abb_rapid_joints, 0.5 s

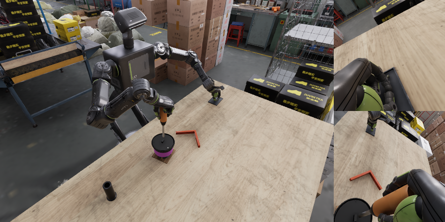R joints 69 40 -34 92 93 -100 -29, 487 -193 306, -1 0 -100, 25 97 0, 28, tips 15 24 124, 24 67 125, 6 67 125, -10 43 56, -21 41 51. L joints 37 64 -59 97 30 -89 133, 444 482 -2, 21 1 -98, 7 -100 0, 0, tips 18 -39 106, 20 -51 107, 7 -45 64, -10 -42 58, -21 -41 52. Torso joints 391. Base. Camera 950 -672 884, -52 57 -64, 74 67 -1
T_ROB_R: MoveAbsJ [69.1,40.4,-34.1,91.6,93.3,-99.5,-29.0], vmax, fine, tool0;
T_ROB_R: g_MoveTo 28.0;
T_ROB_R: Set_thumb [14.6,23.8,124.4];
T_ROB_R: Set_index [23.9,66.9,125.4];
T_ROB_R: Set_middle [6.4,66.8,125.2];
T_ROB_R: Set_ring [-9.7,42.9,55.9];
T_ROB_R: Set_little [-21.5,41.3,51.0];
T_ROB_L: MoveAbsJ [37.1,64.1,-59.3,96.6,30.3,-88.8,133.4], vmax, fine, tool0;
T_ROB_L: g_MoveTo 0.0;
T_ROB_L: Set_thumb [17.7,-38.8,105.6];
T_ROB_L: Set_index [19.6,-51.4,107.2];
T_ROB_L: Set_middle [6.8,-44.9,64.4];
T_ROB_L: Set_ring [-10.0,-41.9,57.7];
T_ROB_L: Set_little [-21.5,-41.4,52.2];
Set_torso [391.4];
Set_base [0.0,0.0,0.0];

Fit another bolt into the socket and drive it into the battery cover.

T_ROB_R: MoveAbsJ [69.3,40.3,-34.1,91.4,93.3,-99.6,-28.9], vmax, fine, tool0;
T_ROB_R: g_MoveTo 13.1;
T_ROB_R: Set_thumb [16.2,44.8,118.5];
T_ROB_R: Set_index [22.2,55.7,121.9];
T_ROB_R: Set_middle [5.5,56.5,120.8];
T_ROB_R: Set_ring [-9.8,43.1,55.7];
T_ROB_R: Set_little [-21.0,40.6,51.6];
T_ROB_L: MoveAbsJ [35.3,63.9,-56.9,96.5,29.7,-89.1,132.6], vmax, fine, tool0;
T_ROB_L: Set_thumb [17.7,-41.2,104.4];
T_ROB_L: Set_index [20.0,-48.5,105.2];
T_ROB_L: Set_middle [6.8,-44.4,64.4];
T_ROB_L: Set_ring [-10.1,-42.1,57.5];
T_ROB_L: Set_little [-21.2,-41.5,52.1];
Set_base [0.0,0.2,0.0];
